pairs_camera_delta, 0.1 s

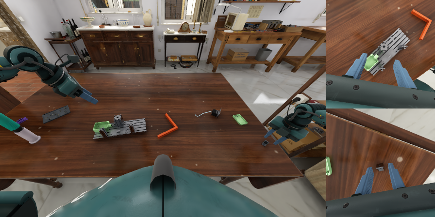R 563 158 563, 0 71 70, 54 59 -60, 34. L -314 -49 474, 30 42 86, 71 50 -50, 60. Base. Head 0 45. Camera 560, 0 -71 -71

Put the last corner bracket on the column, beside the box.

R: position x=+0 y=+2 z=+5 grip=-7 | L: position x=+0 y=+0 z=+0 | base forward=+0 left=+0 turn_left=+0.0
